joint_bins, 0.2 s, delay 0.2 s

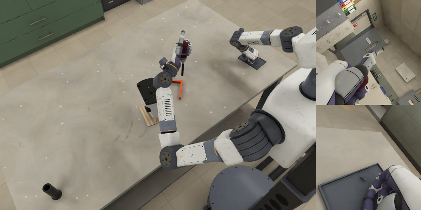R joints 66 35 -99 44 71 -92 159, 548 -473 -3, 5 -9 -99, -79 -62 2, 0, tips 18 40 105, 19 54 106, 6 43 65, -10 40 58, -21 41 53. L joints 33 27 -24 102 113 -43 33, 534 22 421, -34 -93 16, -94 33 -11, 0, tips 68 -94 79, 22 -40 78, 5 -38 75, -11 -36 71, -29 -46 74. Torso joints 725. Base. Camera -69 624 1165, 49 -31 -81, -59 -80 -6

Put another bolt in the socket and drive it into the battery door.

129 130 128 132 128 127 129 1 128 128 128 129 127 128 128 129 127 127 129 128 128 128 128 128 128 128 128 128 128 128 0 128 128 128 128 128 128 128 128 128 128 128 128 128 128 128 128 128 128 128
